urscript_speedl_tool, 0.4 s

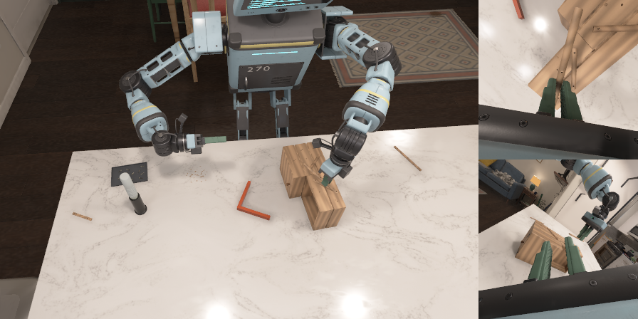R -64 905 763, 100 0 8, 5 -77 -64, 22. L 285 948 615, -12 99 -2, 74 10 66, 9. Base. Camera 1166, -1 80 60, 100 1 0

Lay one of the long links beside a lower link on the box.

speedl(in_tool([0.000, 0.000, 0.000, 0.00, 0.00, 0.00]), a=5) # right
rq_move(205) # right
speedl(in_tool([-0.040, -0.008, 0.029, -0.19, -0.16, -0.55]), a=5) # left
rq_move(236) # left
set_base([0.000, 0.000, 0.000])
